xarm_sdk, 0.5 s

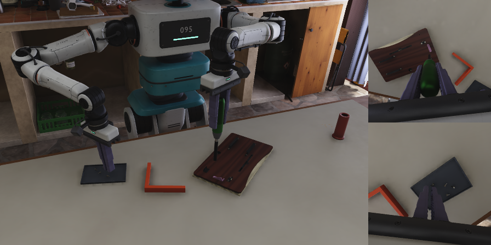R 348 -368 47, 3 9 -100, -89 -45 -7, 7. L 494 -48 228, 0 0 -100, 34 -94 0, 32. Base. Camera 1269 -531 774, -77 37 -52, 42 91 2
right.set_servo_cartesian([347.5, -368.5, 46.7, -176.0, 4.1, -63.0])
right.set_gripper_position(49)
left.set_servo_cartesian([493.5, -48.4, 228.2, 180.0, 0.0, 20.0])
left.set_gripper_position(215)
base.move(0.0, 0.0, 0.0)

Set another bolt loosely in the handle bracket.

right.set_servo_cartesian([349.2, -363.4, 42.0, -179.3, 7.5, -103.1])
right.set_gripper_position(58)
left.set_servo_cartesian([493.4, -48.4, 229.3, 180.0, -0.1, 20.1])
left.set_gripper_position(2)
base.move(0.0, 0.1, 0.0)
